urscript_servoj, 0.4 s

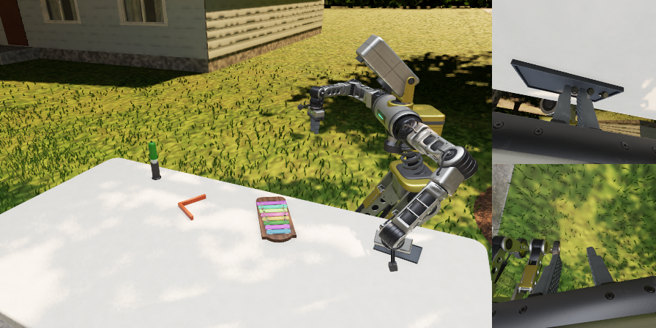R joints 85 79 -80 122 -88 95 25, 348 -330 153, 1 0 -100, 31 -95 0, 40. L joints 39 99 -85 82 -46 85 -151, 160 489 23, -33 -63 -71, 89 -45 -1, 11. Torso joints 346. Base. Camera 605 1526 835, 6 -90 -43, -100 -6 -2
servoj([1.4791, 1.3871, -1.3896, 2.1376, -1.5404, 1.6519, 0.4400]) # right
rq_move(162) # right
servoj([0.6893, 1.7250, -1.4754, 1.4382, -0.8074, 1.4896, -2.6342]) # left
rq_move(230) # left
set_torso([0.346])
set_base([0.000, 0.000, 0.0000])

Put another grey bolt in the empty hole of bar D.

servoj([1.4790, 1.3862, -1.3898, 2.1366, -1.5405, 1.6520, 0.4399]) # right
servoj([0.7156, 1.7797, -1.3980, 1.5563, -0.8521, 1.4757, -2.5033]) # left
rq_move(236) # left
